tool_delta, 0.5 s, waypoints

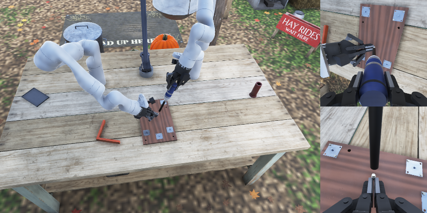R 0 1014 755, 65 71 28, 40 0 -92, 2. L 95 820 794, -34 93 -15, 88 37 30, 34. Camera 1844, 3 78 63, 100 -3 0

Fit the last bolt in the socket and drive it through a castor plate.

R500500500500500500498 L501500513500500499466
